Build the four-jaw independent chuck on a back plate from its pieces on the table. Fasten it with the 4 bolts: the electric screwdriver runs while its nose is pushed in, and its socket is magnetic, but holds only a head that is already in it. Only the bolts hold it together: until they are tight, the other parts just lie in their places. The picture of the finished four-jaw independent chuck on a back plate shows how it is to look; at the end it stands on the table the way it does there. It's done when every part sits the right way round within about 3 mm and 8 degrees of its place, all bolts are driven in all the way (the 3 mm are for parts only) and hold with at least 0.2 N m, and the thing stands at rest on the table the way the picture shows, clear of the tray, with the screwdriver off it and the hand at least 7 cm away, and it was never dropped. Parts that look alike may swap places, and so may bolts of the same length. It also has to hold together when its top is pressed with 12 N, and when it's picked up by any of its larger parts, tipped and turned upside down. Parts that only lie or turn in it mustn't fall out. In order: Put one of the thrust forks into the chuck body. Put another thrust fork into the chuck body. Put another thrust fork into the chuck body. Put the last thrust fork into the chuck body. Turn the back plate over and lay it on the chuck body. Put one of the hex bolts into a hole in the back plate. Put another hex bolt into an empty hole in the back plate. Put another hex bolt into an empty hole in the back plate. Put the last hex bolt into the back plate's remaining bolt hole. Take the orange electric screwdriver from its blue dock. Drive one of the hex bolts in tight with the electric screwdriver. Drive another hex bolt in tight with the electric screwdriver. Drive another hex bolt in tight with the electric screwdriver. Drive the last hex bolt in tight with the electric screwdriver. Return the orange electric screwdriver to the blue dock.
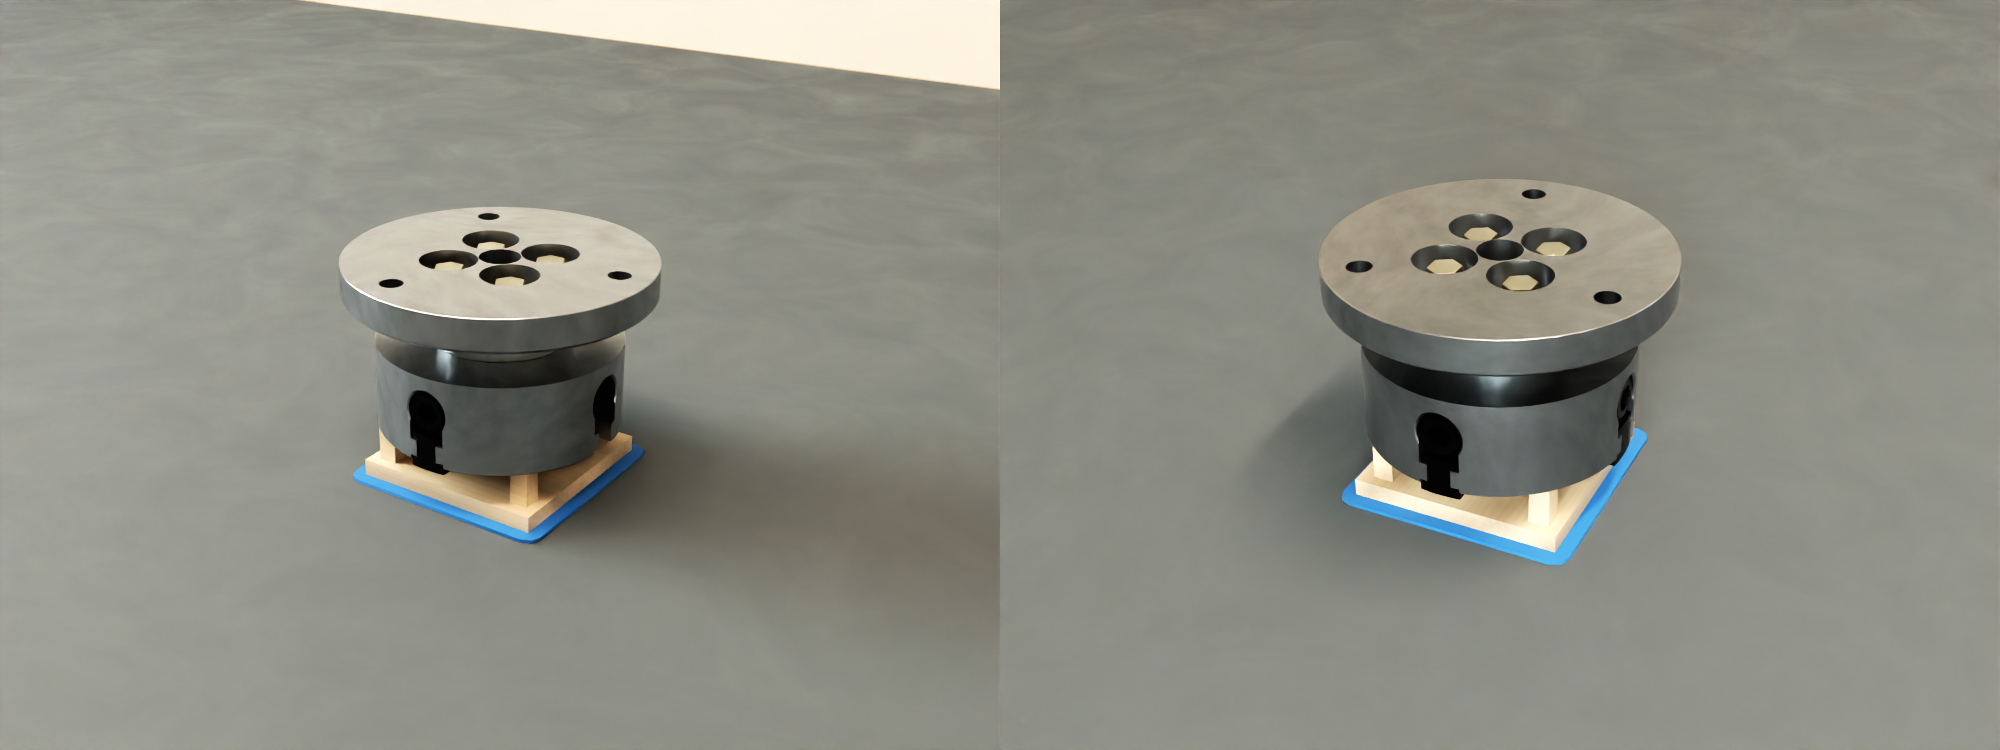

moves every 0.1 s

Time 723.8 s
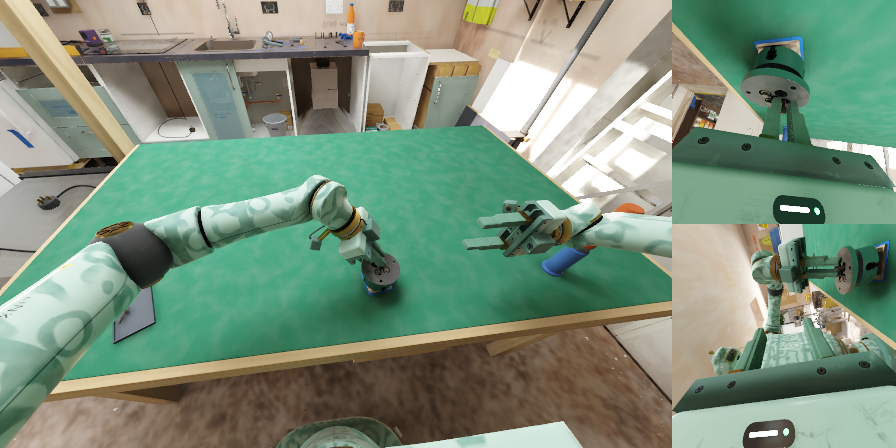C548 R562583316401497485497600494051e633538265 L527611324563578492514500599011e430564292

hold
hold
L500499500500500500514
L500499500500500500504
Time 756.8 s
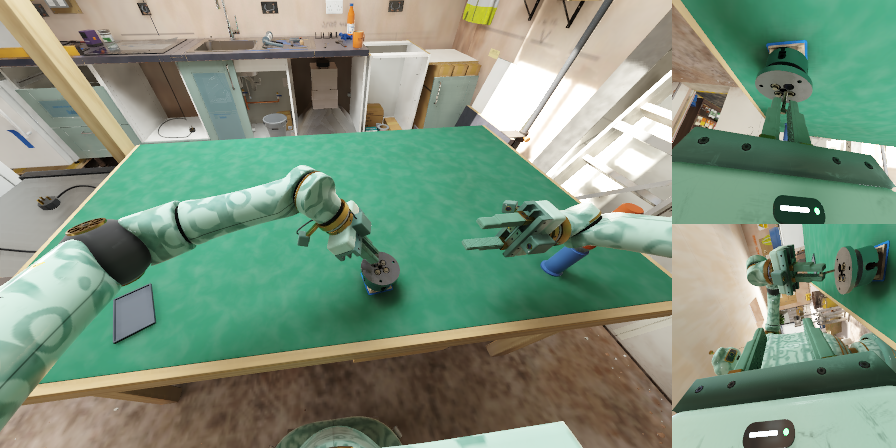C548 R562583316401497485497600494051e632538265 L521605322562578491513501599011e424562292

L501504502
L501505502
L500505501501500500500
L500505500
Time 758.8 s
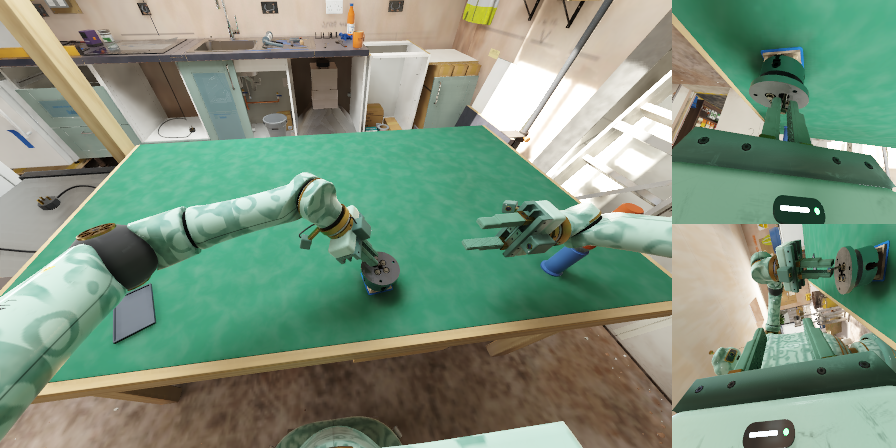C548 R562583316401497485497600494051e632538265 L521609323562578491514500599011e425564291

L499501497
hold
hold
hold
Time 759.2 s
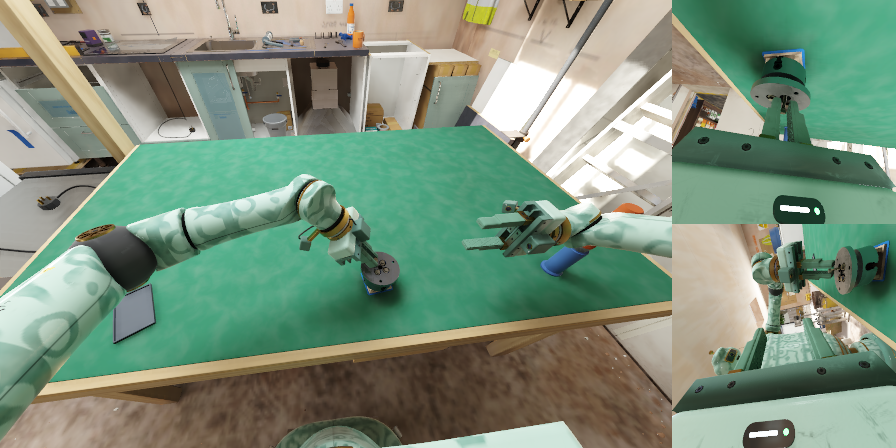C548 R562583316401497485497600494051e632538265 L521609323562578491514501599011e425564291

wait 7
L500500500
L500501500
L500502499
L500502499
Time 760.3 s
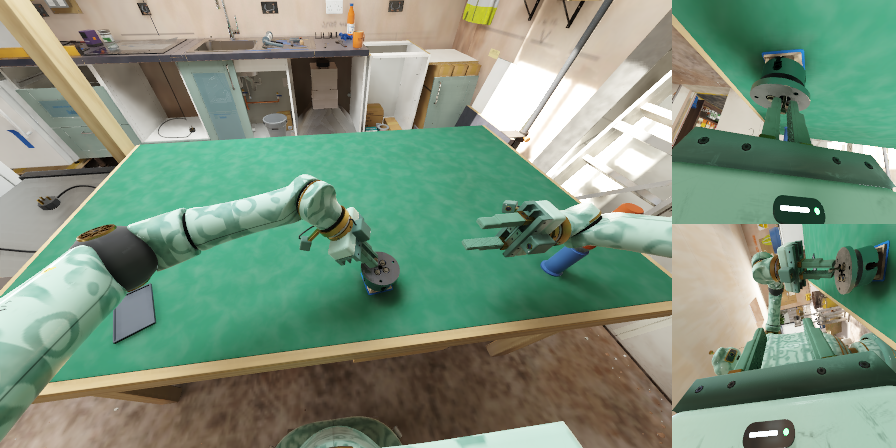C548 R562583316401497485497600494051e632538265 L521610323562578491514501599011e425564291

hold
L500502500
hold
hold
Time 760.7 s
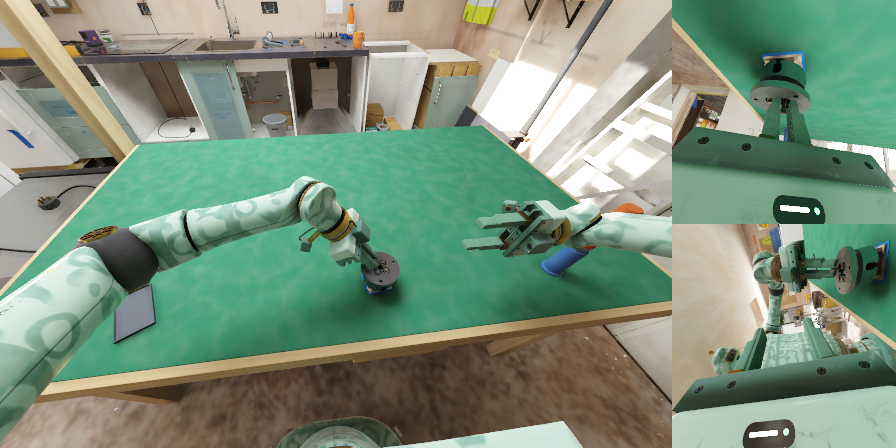C548 R562583316401497485497600494051e632538265 L521611323562578491514501599011e425565291

hold
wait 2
Le500505498
L500500499500500500515
L500500499500500500504
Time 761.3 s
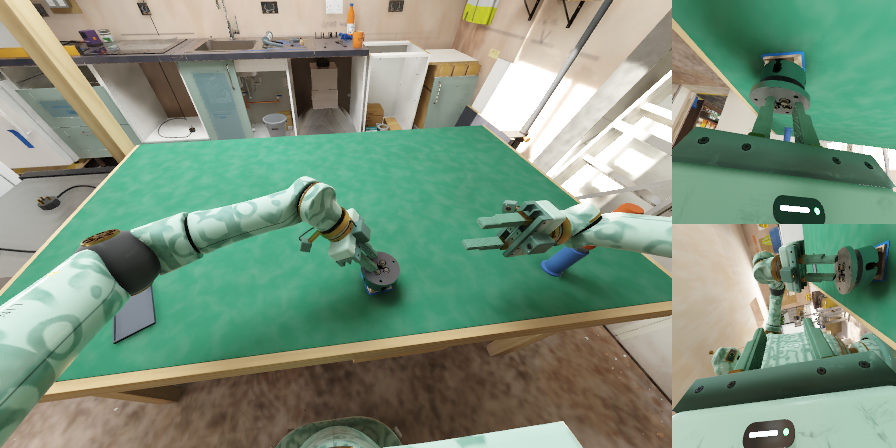C548 R562583316401497485497600494051e633538265 L521611323562578491514501599026e425566291

hold
hold
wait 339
R501498499501499499500 L500498500
R503494498504498498500 L499494500
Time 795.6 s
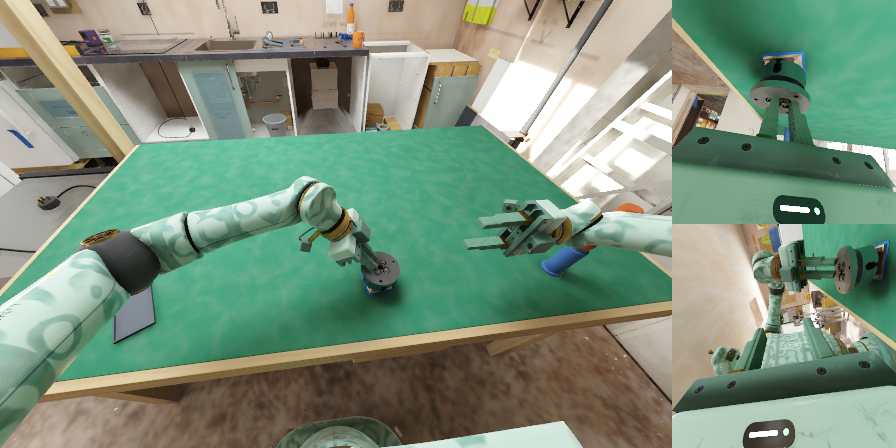C548 R562583316401498484498600495051e633538265 L521610323562578491514501599015e425566291

R506489496509495496500 L498488502
R509482494514492493500e505500488 L494482506
R513477493519488490500 L489476511
R518473493522486488500 L484472518500500501500
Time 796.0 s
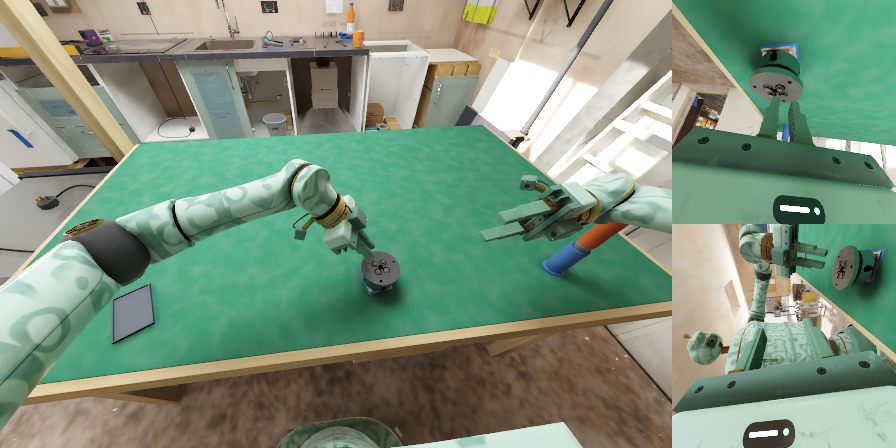C548 R566576314404510475507599514051e634536260 L519603325562578491514501599015e423562292

R522473495524485486500 L479469523
R528476497525484484500 L473469526
R533479501524484482500 L470470525
R536481505523484481500 L473474520
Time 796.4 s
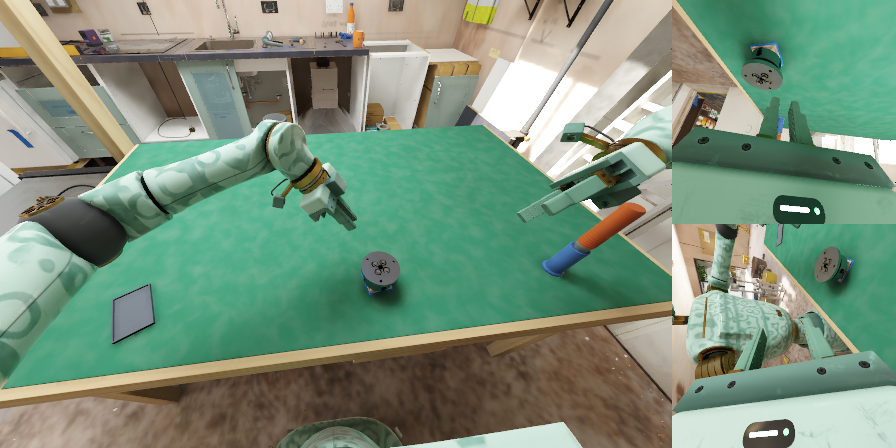C548 R580565315418545464522582553051e635533258 L507590336562578491514501599015e419553293

R539484508522485480500 L479479515500500499500
R545486512521486479500 L485485510
R548489515519488478500 L491492505
R552491517518490477500
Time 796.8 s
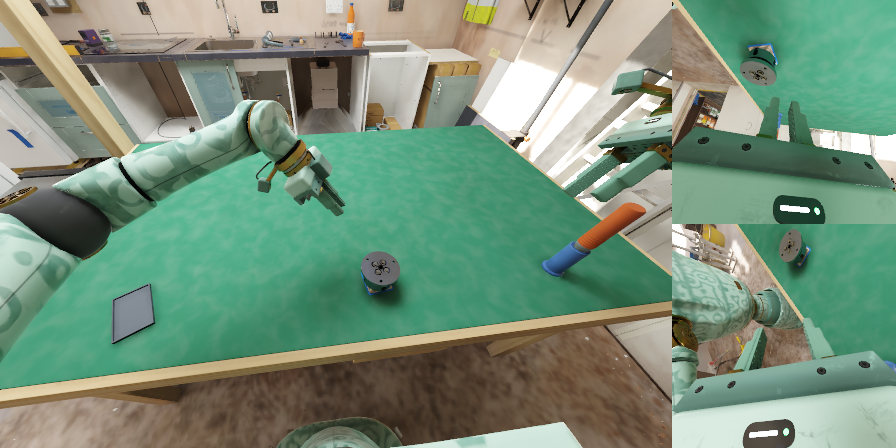C548 R599559321443576469531554578051e633527261 L502584340562578491514501599015e417549293

R553494517516492477500
R555499516515493477500 L500500500
R553503513513495477500
R552506509512497477500
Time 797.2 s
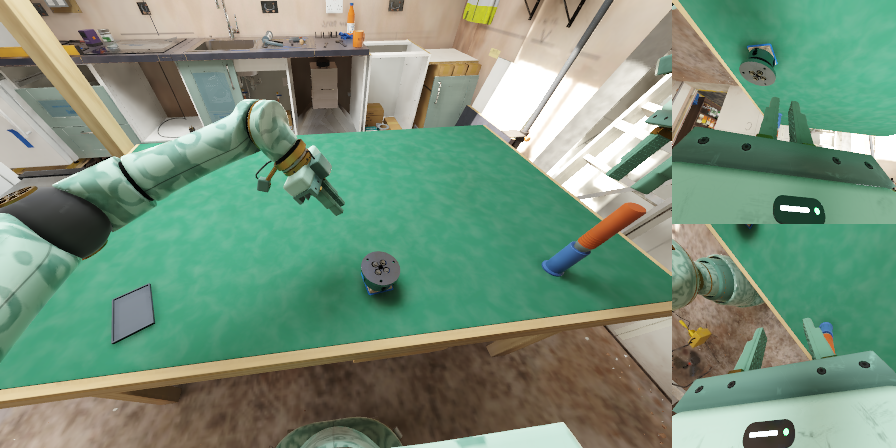C548 R621558328472594484537526589051e632522261 L502584340562578491514501599015e417549293

R550509506510499478500
R546513504508501480500
R539516503507502484500
R530519503505502488500
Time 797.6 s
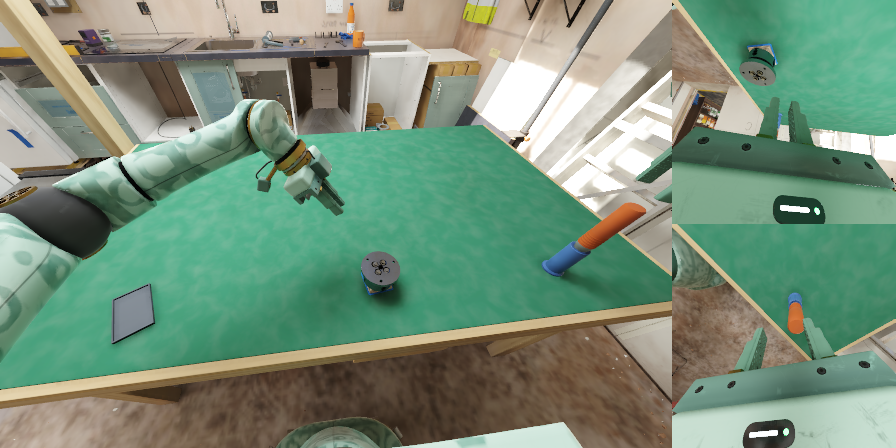C548 R638562330494600494542508590051e634525258 L502584340562578491514501599015e417549293

R520517502503501492500
R510513502
R503508501501500498500
L500499499
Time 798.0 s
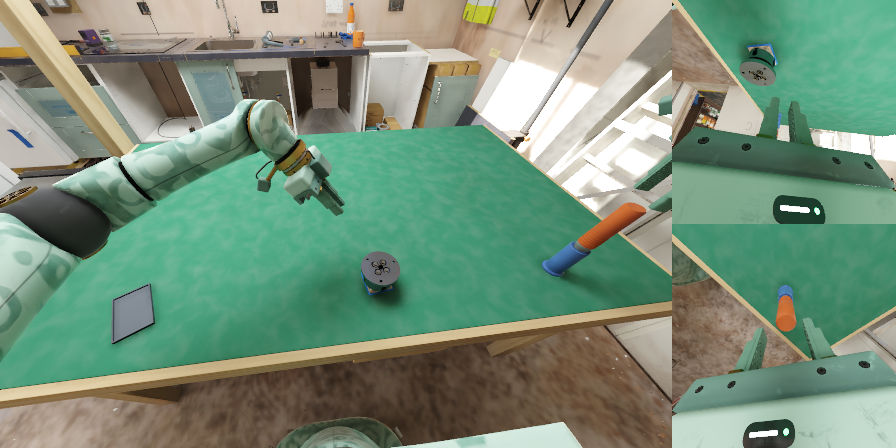C548 R643568331501600497543502590051e635528256 L502584340562578491514501599015e417549293

hold
R500500499
hold
hold
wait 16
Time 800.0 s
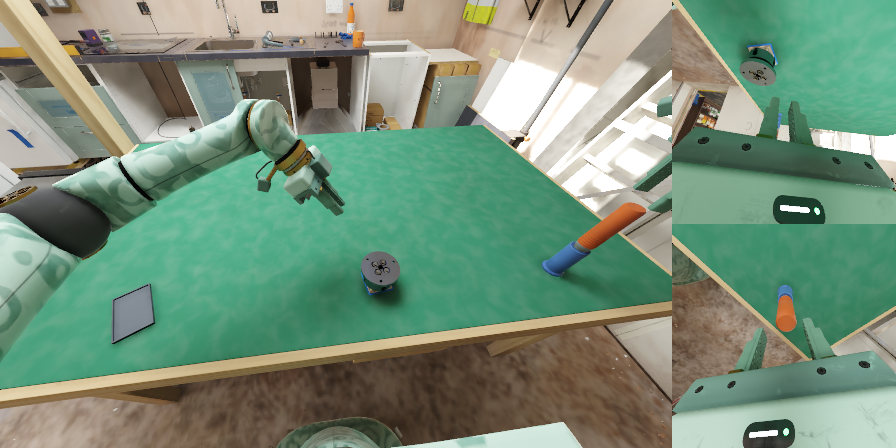C548 R644568331501600497543502590051e635528256 L502584340562578491514501599015e417549293

R500501500
R502504500
R503509500
R503515499
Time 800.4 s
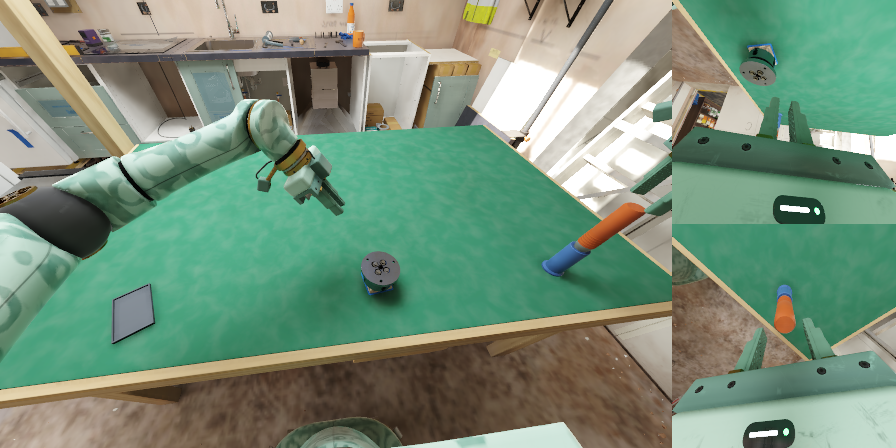C548 R644571331501600497543502590051e635529256 L502584340562578491514501599015e417549293

R502520499
R501523499
R500524499
R499525499
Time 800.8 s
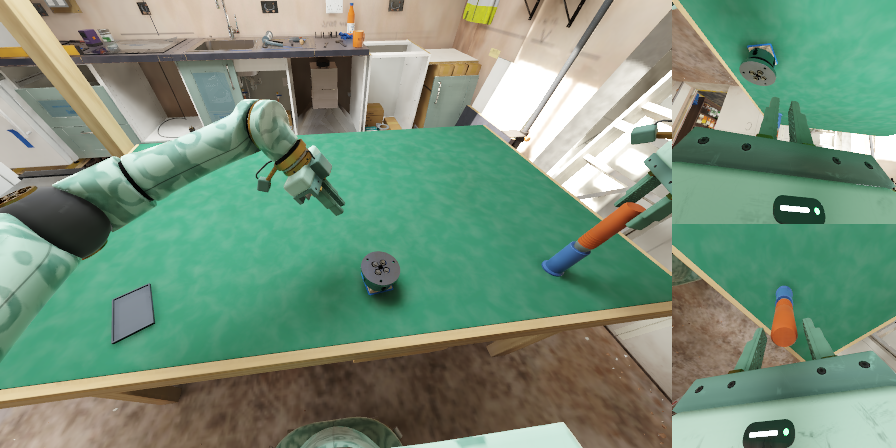C548 R645581331501600497543502590051e636532255 L502584340562578491514501599015e417549293

R499523499
R499520500
R499515500
R500510499
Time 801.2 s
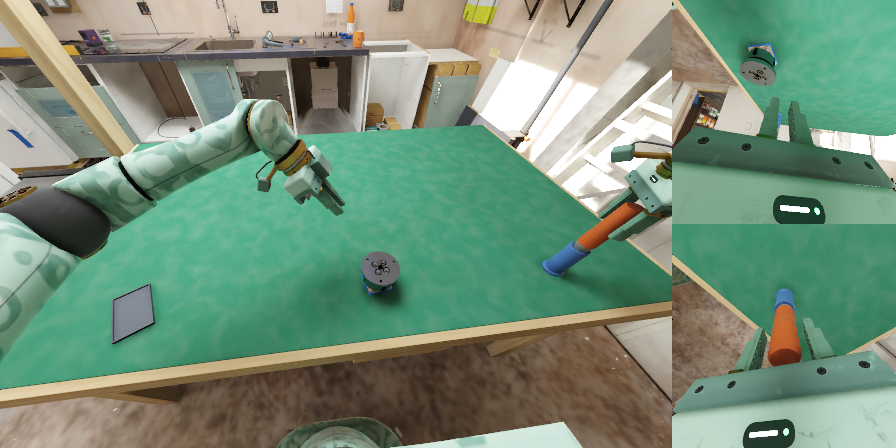C548 R644589331501600497543502590051e636533255 L502584340562578491514501599015e417549293

R501505499
R500502499
hold
R500499499500500500460
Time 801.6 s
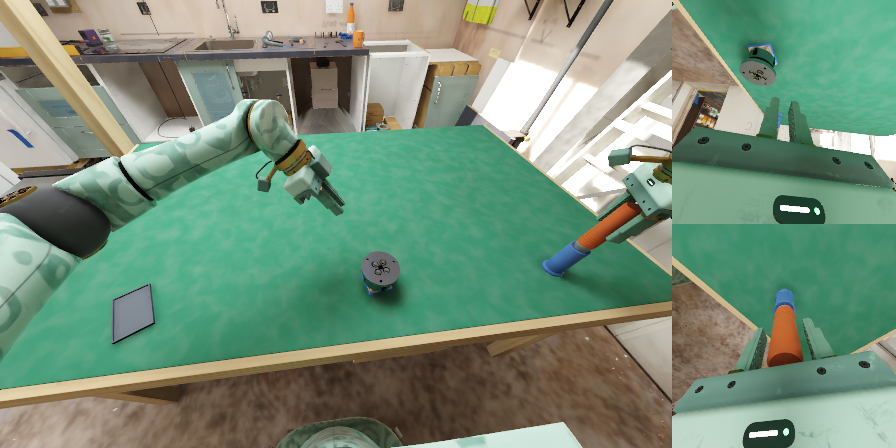C548 R644590330501600497543502590049e636534254 L502584340562578491514501599015e417549293

R500499499500500500460
R500499499500500500465
hold
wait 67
R499498499
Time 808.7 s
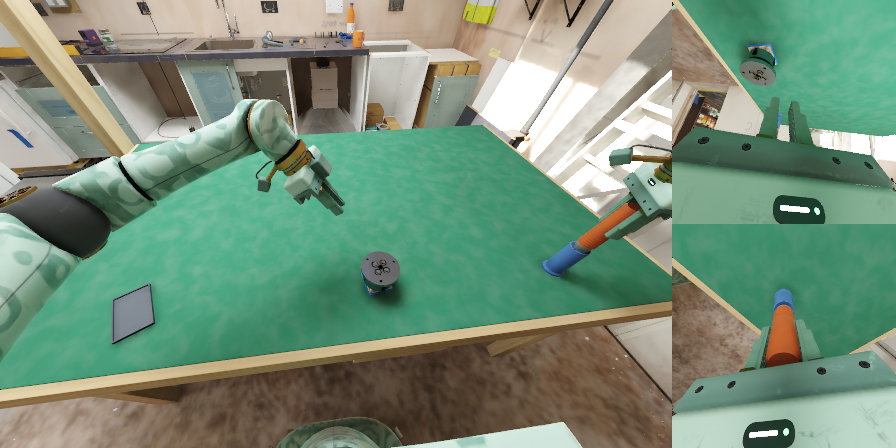C548 R645590331502600498543501590033e636534254 L502584340562578491514501599015e417549293

R500494499
R500487499
R499478500
R499470501
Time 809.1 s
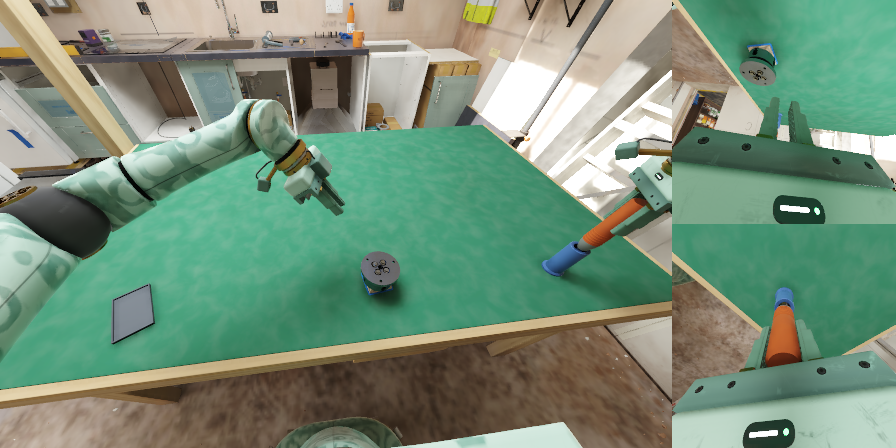C548 R645586331501600497543502590033e636533255 L502584340562578491514501599015e417549293

R500466501
R500463500
R500463498e498487503
R497464498
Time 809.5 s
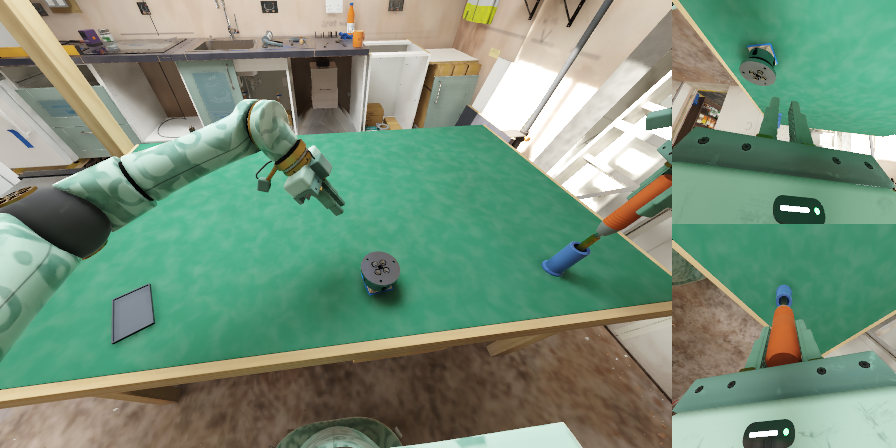C548 R645572331501600497543502590033e635530256 L502585340562578491514501599015e417549293

R491468499501500499500
R482474500501500498500
R471479500501501497500
R459483498502501497500
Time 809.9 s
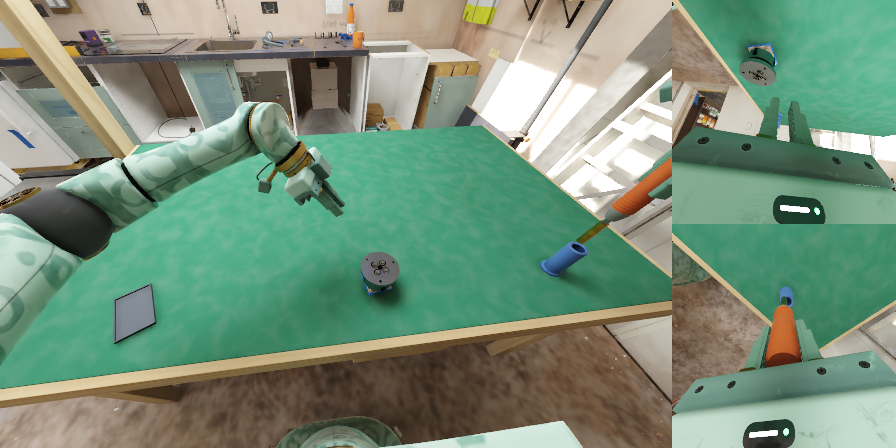C548 R638562331504600498544500590033e635527257 L502585340562578491514501599015e417549293

R450487496503501496500
R446490496503501497500
R444493497502501498500
R444495496502500498500e495489510
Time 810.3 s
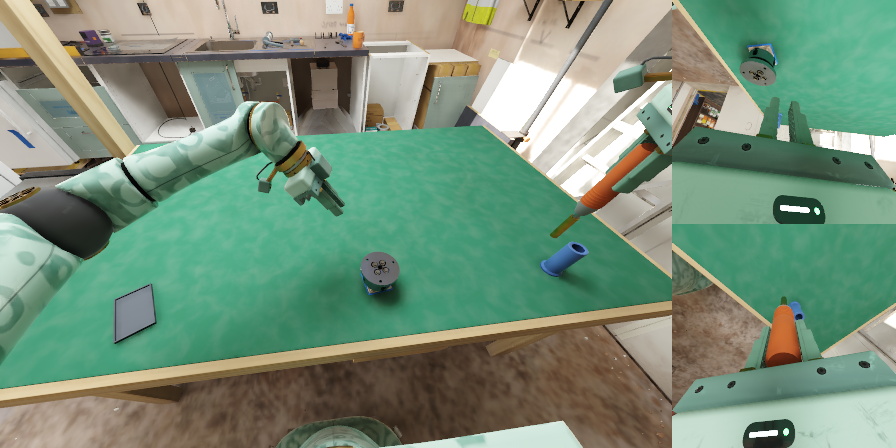C548 R620558330509600502545494589033e634526258 L502585340562578491514501599015e417549293

R444495495502500498500
R445495495502500499500
R445498497
R445501498501499501500e486487522
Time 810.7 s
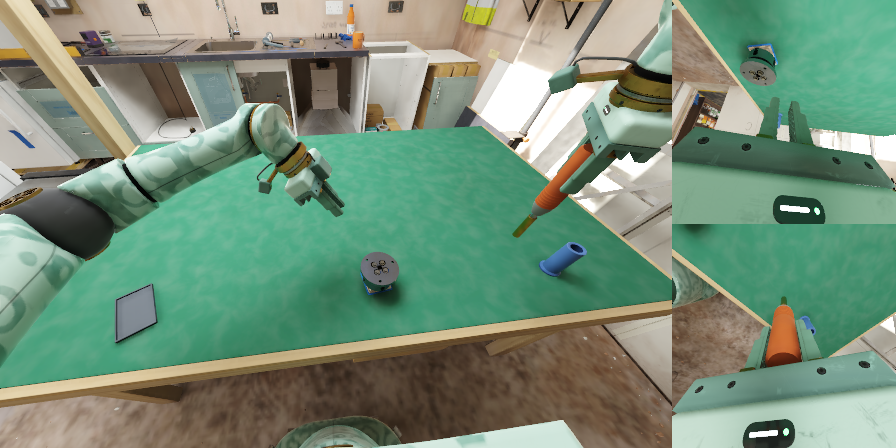C548 R594557329512599505545491589033e630521266 L502586341562578491514501599015e417549293

R445503497
R444503495501499502500
R443503496
R443504496499499503500
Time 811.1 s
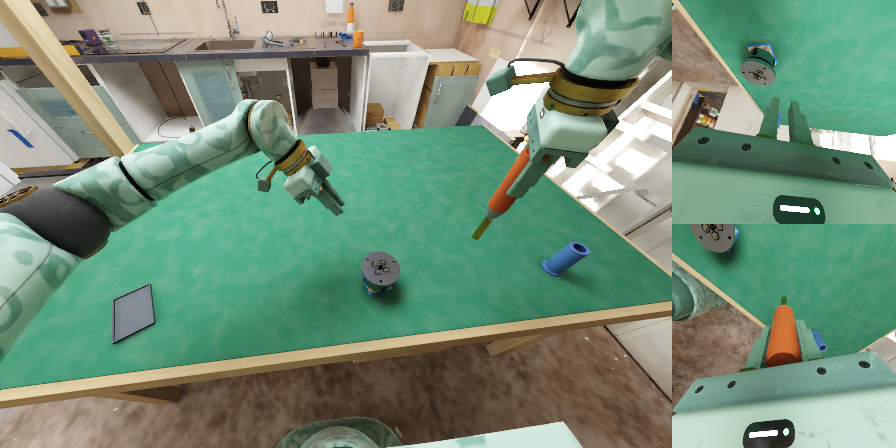C548 R572558327511599506544490589033e623516276 L502584340562578491514501599015e417549293

R444505497498499503500
R444506497498500503500e470494531
R443505497498500504500
R443506497497499504500
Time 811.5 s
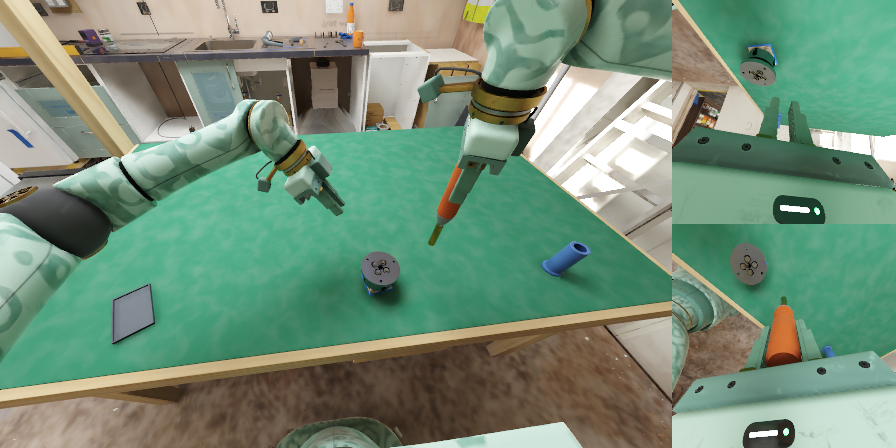C548 R549560325507600503544494590033e610513289 L502584340562578491514501599015e417549293

R444510496496499504500
R451513495497500503500
R461512495497500503500
R473510496498500503500
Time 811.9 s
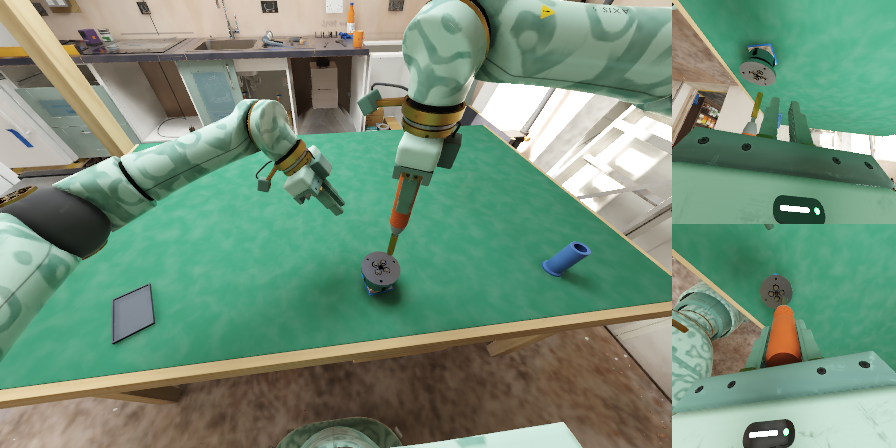C548 R529565323504600498543500590033e596515299 L502584340562578491514501599015e417549293

R484509496
R492506498499500501500
R497502499
hold
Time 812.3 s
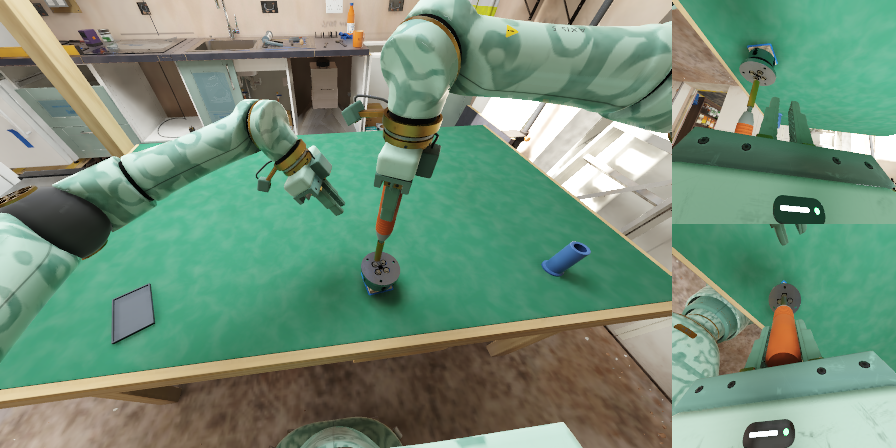C548 R524568323502600496543503590033e593517302 L502584340562578491514501599015e417549293

hold
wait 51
R502499499
R505501500
R508502501
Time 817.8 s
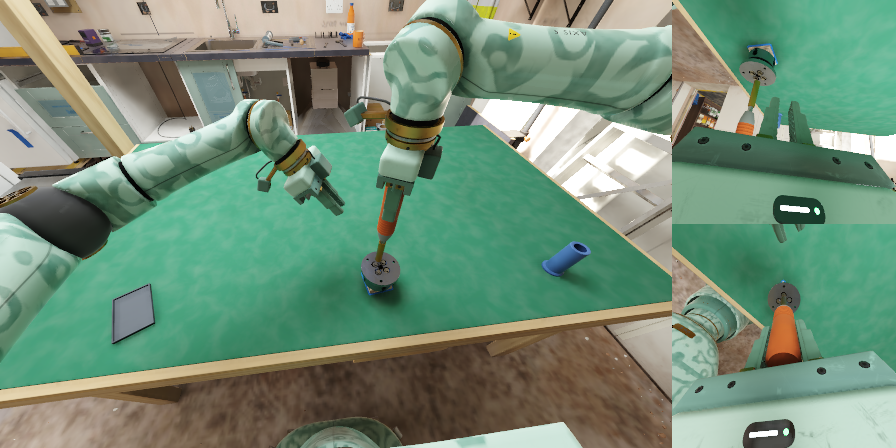C548 R526569323502600496543503590033e594518301 L502584340562578491514501599015e417549293

R511503502
R510502502501500500500
R507502502
R504500501
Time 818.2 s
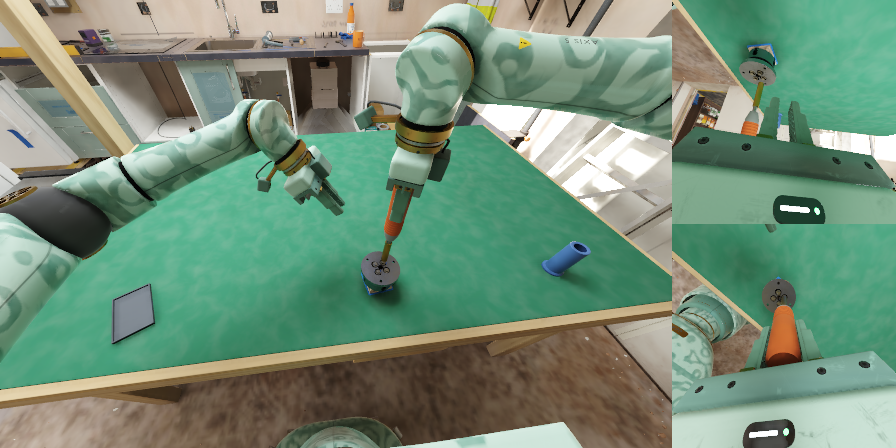C548 R529571324502600497543502590033e597519300 L502584340562578491514501599015e417549293

hold
hold
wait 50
R500501500
R500503500
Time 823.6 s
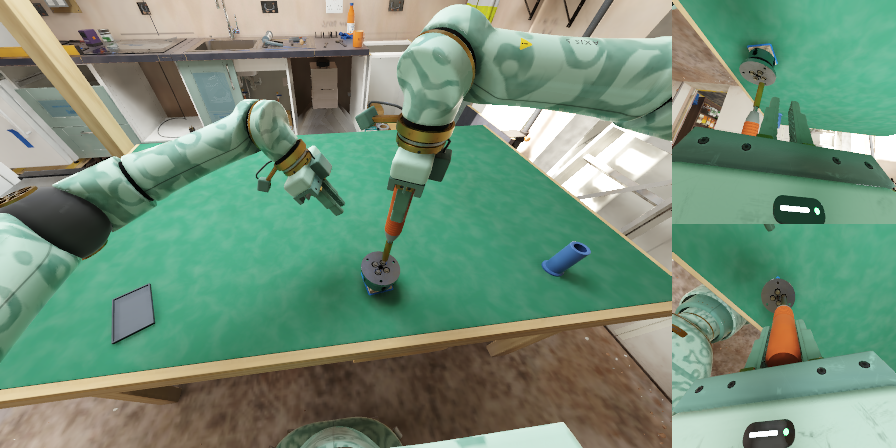C548 R529571324502600497543502590033e598519300 L502584340562578491514501599015e417549293

R500503500
R500502499
R500502499
R500503499
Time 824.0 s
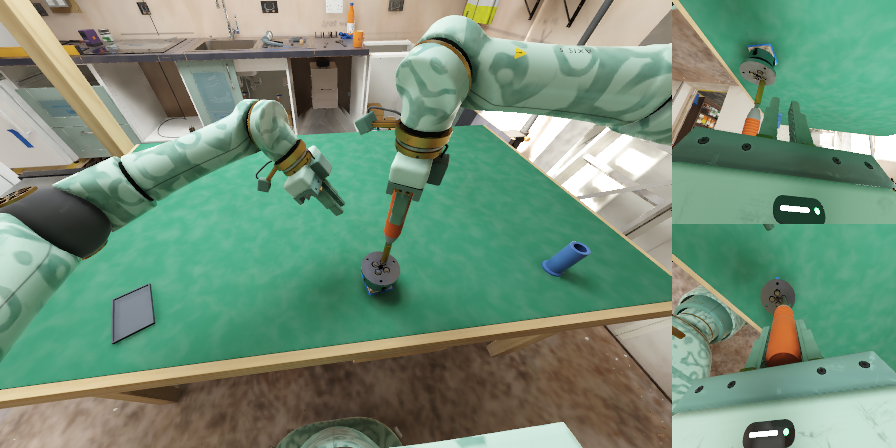C548 R529573324502600497543502590033e598520300 L502584340562578491514501599015e417549293

R500503499
R500502499
R500502499
R500504499
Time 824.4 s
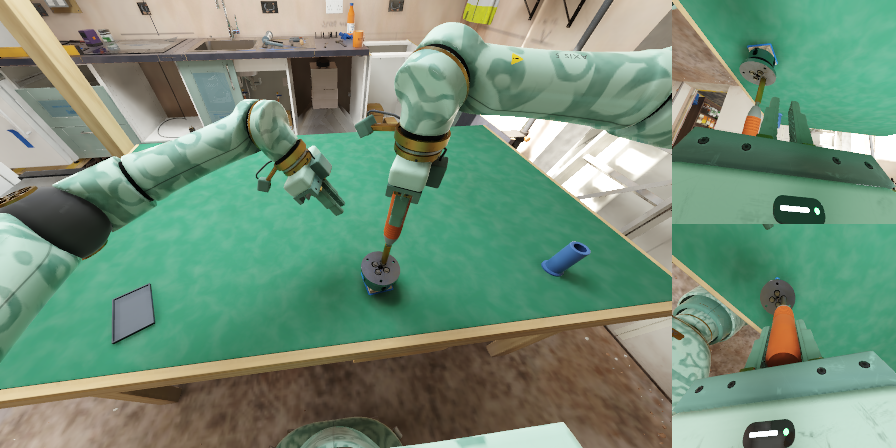C548 R529574325502600497543502590033e598521300 L502584340562578491514501599015e417549293

R500504499
R500504499
hold
R501504500
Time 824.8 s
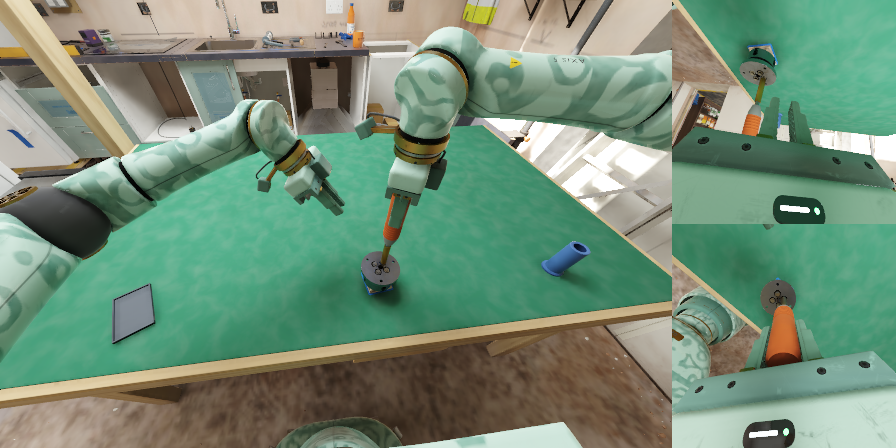C548 R529575325502600497543502590033e598521301 L502584340562578491514501599015e417549293

hold
R500503499
R500503499
R500504499
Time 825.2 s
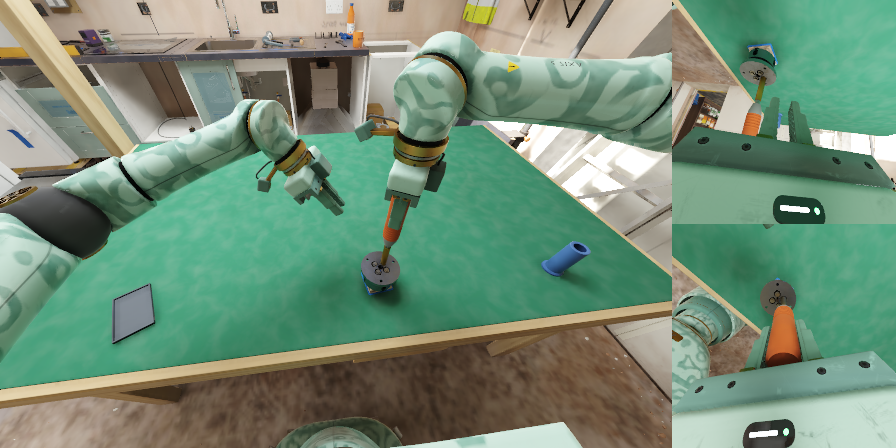C548 R529576324502600497543502590033e598522301 L502584340562578491514501599015e417549293

R501504500
R501504500
R501504500
hold
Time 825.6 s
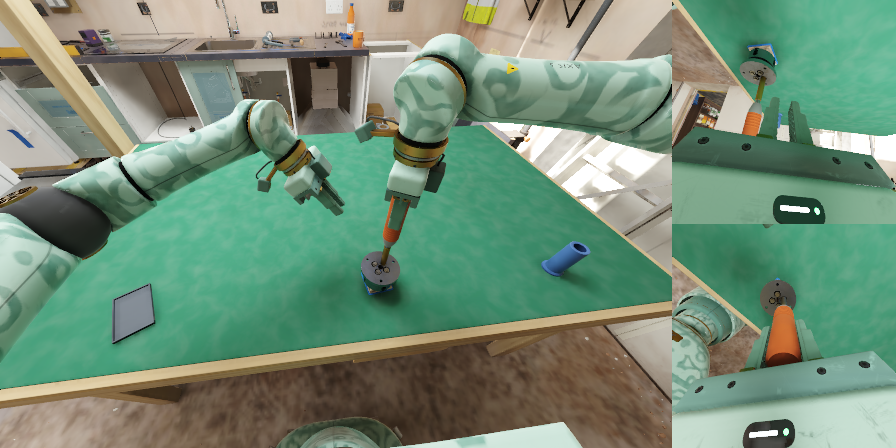C548 R529576325501600497543502590033e598522301 L502584340562578491514501599015e417549293

R500505499
hold
hold
R501504500
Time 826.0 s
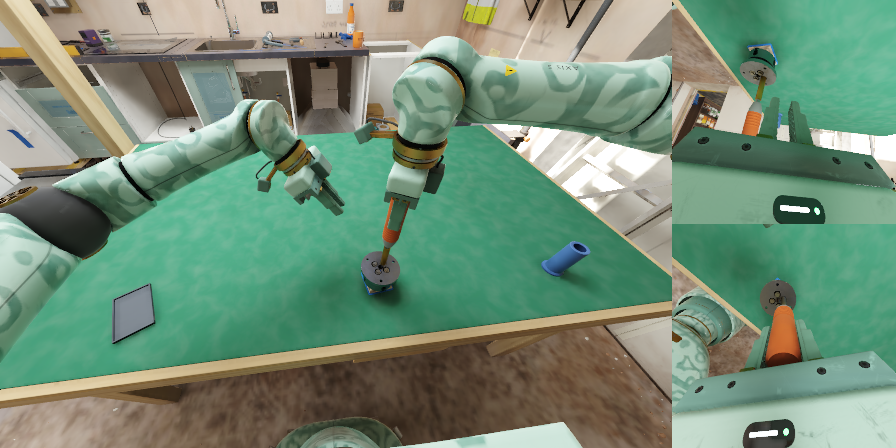C548 R529576325502600497543502590033e598522301 L502584340562578491514501599015e417549293

R501505500
hold
hold
hold
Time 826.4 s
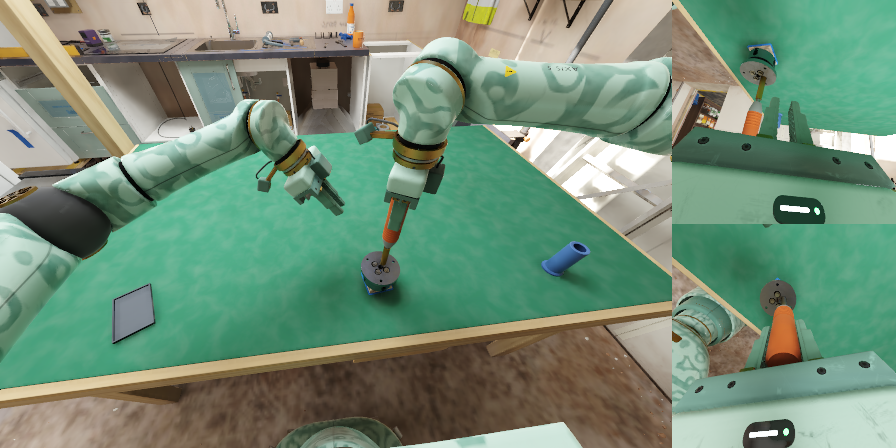C548 R529577325502600497543502590033e598522301 L502584340562578491514501599015e417549293

R501505500
hold
R501505499
hold
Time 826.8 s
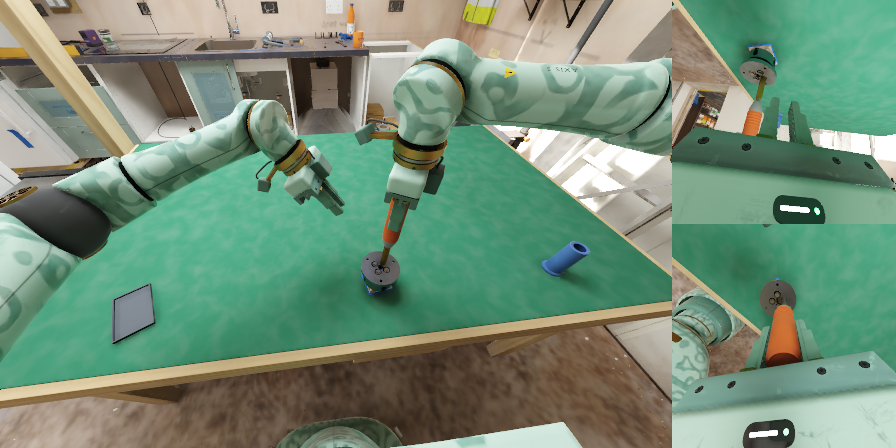C548 R529577325502600497543502590033e598523301 L502584340562578491514501599015e417549293

R500505500
R500505500
hold
R501505500
